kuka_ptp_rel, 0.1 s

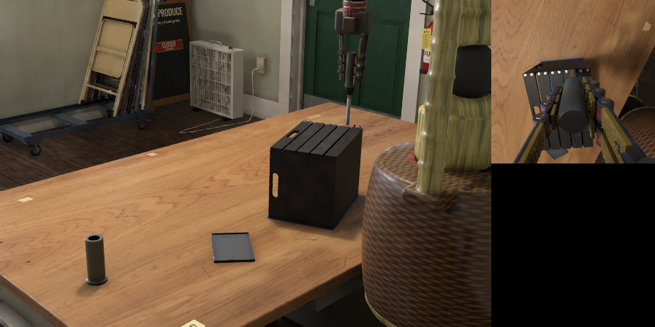R joints 29 9 29 90 0 51 -140, 516 -273 347, 0 0 -100, -94 -34 0, 30. Torso joints 311. Base. Camera -644 1264 778, 67 -66 -34, -70 -72 1

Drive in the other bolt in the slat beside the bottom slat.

PTP_REL {A1 0.00, A2 0.00, A3 0.04, A4 0.03, A5 0.00, A6 -0.08, A7 -0.01}
GRIP(15.2)
